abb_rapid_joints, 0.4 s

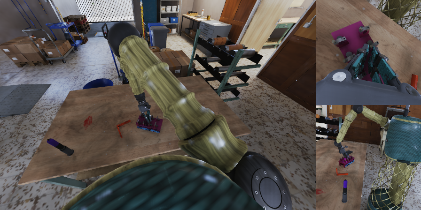R joints 115 -11 -8 95 14 -54 -13, 629 -203 868, -54 -4 -84, -8 100 0, 12. Torso joints 766. Base. Head -27 47. Camera 121 -37 1614, 61 -31 -73, -45 -89 0
MoveAbsJ [114.7,-11.3,-8.2,95.3,14.4,-53.8,-13.3], vmax, fine, tool0;
g_MoveTo 11.5;
Set_torso [765.6];
Set_base [0.0,0.0,0.0];
Set_head [-27.0,46.9];

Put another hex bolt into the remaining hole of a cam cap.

MoveAbsJ [116.7,-11.5,-8.1,96.6,14.2,-54.1,-13.3], vmax, fine, tool0;
